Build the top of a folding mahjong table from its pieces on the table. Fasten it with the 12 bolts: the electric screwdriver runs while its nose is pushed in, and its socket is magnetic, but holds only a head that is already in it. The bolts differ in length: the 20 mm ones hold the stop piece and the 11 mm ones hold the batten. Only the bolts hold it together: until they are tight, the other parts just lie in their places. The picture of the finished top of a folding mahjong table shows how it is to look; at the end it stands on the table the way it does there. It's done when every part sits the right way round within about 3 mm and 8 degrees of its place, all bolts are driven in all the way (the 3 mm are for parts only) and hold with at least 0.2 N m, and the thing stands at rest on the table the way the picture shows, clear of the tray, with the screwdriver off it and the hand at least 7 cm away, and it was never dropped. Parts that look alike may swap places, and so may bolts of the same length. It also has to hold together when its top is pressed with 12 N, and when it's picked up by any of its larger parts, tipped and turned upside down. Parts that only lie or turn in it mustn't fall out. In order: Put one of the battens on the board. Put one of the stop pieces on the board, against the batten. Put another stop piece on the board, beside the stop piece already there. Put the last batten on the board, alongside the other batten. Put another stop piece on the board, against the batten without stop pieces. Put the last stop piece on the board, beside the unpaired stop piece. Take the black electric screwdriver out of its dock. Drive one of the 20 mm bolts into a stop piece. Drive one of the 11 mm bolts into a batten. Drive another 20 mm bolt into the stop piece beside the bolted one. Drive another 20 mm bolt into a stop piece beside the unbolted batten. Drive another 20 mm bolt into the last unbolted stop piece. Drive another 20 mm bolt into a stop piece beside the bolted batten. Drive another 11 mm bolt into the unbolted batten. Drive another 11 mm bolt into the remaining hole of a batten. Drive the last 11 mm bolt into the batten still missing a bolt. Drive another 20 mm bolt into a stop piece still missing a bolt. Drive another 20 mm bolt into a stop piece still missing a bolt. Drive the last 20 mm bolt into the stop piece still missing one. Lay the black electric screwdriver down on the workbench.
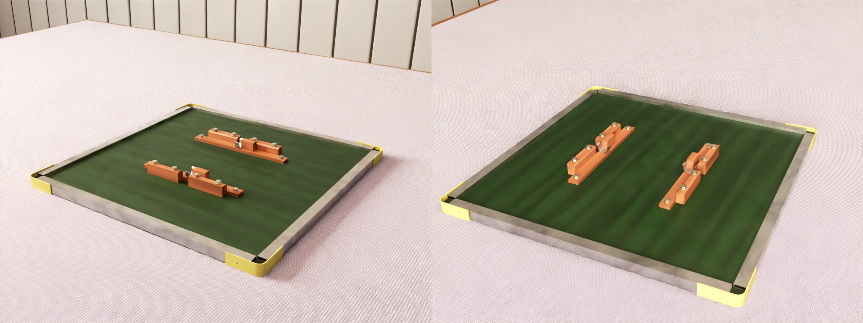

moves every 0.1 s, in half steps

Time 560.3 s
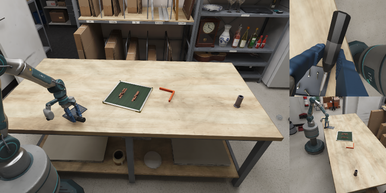C539 R386720453530593477443498418033e339590410

R493496505
R495494502489504503500
R494492499479510510500
R494492499474512516500
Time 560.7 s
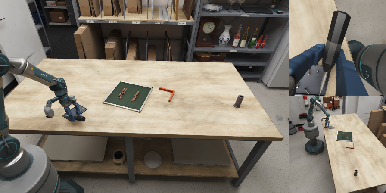C539 R385719454525592470442489419033e341591414

R492494498473512518500
R494494499481510511500
R496496500
R496496500498502499500
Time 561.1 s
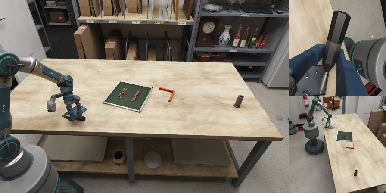C539 R384719453515589456439474426033e345595420

hold
hold
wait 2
R496496498
R496492498
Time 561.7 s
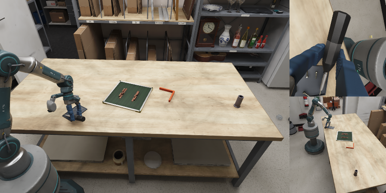C539 R384719453514589456438473426033e345595420

R496490500
R495490502
R496490498
R500492496
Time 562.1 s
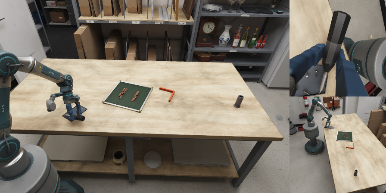C539 R384717453515589456438473426033e344595420

R507490495
R518484496
R528480498
R533478501
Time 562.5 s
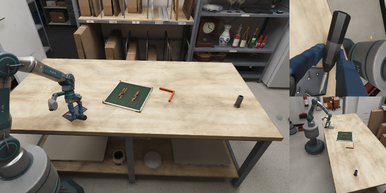C539 R388715453514589456438473426033e345594419

R526482502
hold
R500494500
R498496499
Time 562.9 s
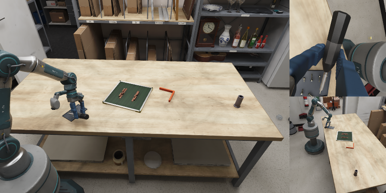C539 R391714453515589456438473426033e346594418

hold
hold
hold
hold
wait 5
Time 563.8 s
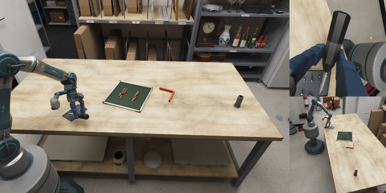C539 R391714453515589456438473426033e346594418

hold
hold
hold
hold
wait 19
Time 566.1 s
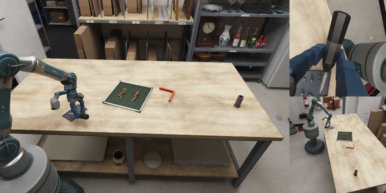C539 R391714453515589456438473426033e346594418

hold
hold
hold
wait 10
R498494499
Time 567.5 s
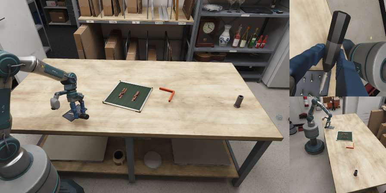C539 R391714453515589456438473426033e346594418

R502484501
R506472505499498497500
R517462520496494491500
R529460535493488483500
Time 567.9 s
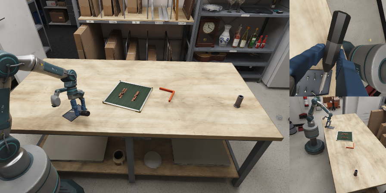C539 R394708456519587455440474425033e346594418

R539458547489484477500
R547456553490482472500
R551454562490480470500
R554456566489480469500
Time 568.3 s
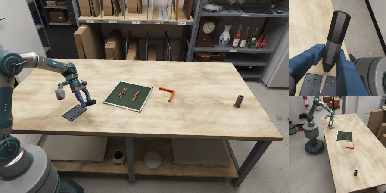C539 R404700468541578452445479419033e345597425

R559460569489482469500
R566462569490482470500
R568464569492484471500
R570464570494484472500
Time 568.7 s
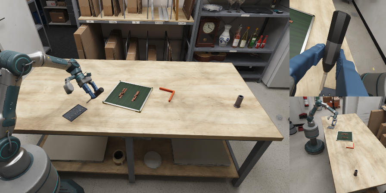C539 R418693483561564453451483414033e347604435

R568466573494484472500
R569466576492484471500
R572468575493484470500
R574470576496482469500
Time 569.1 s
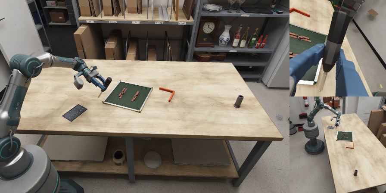C539 R434687500577547457458488410033e351613446

R571472577496482469500
R565474576494482468500
R557476572495484466500
R549476566498484465500
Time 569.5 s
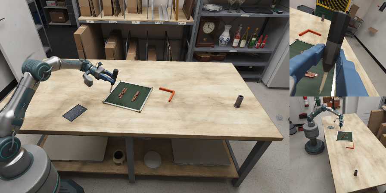C539 R447682516590527465466493406033e355626455

R540480559498484465500
R528484550497484467500
R519492541498486470500
R515496532499488475500
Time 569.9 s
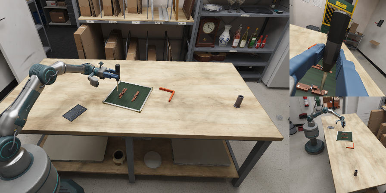C539 R453680526596505474474498403033e358636461

R515506523500492482500
R514510516499494488500
R510514507
R502512501
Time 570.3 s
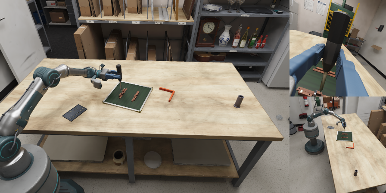C539 R455683530597498478478499403033e360642464

R497506496
R497500496
hold
hold
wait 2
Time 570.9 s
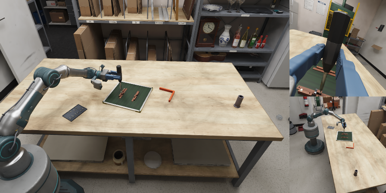C539 R455685529597499478478499403033e360643464

hold
hold
hold
hold
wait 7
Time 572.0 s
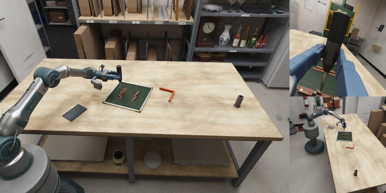C539 R455685529597499478478499403033e360643464

hold
hold
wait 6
R498496499
R498500499
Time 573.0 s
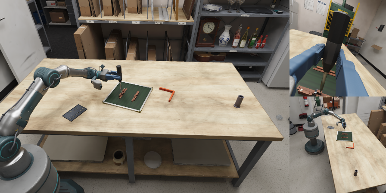C539 R456685530597499478478499403033e360643465

R496502498
R496504498501500498500
R496504498
R498504499
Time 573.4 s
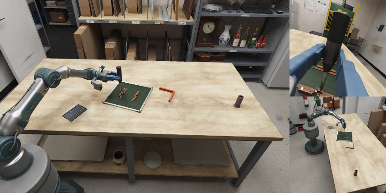C539 R455687530597498478478499403033e360644465

R498502499
R496502498
R496500498
hold
